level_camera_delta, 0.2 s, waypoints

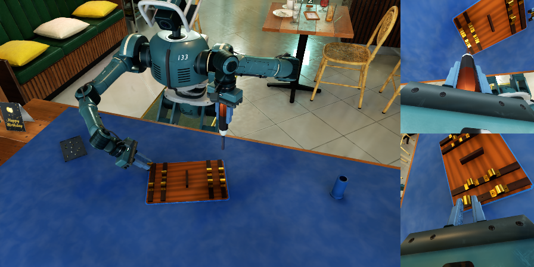R -236 839 817, 70 71 7, -7 17 -98, 19. L 63 616 814, 0 100 0, -78 0 62, 30. Base. Camera 1663, -2 64 76, 100 3 0

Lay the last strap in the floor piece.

R508521486483489497496 L500498500500502500470 B500500500
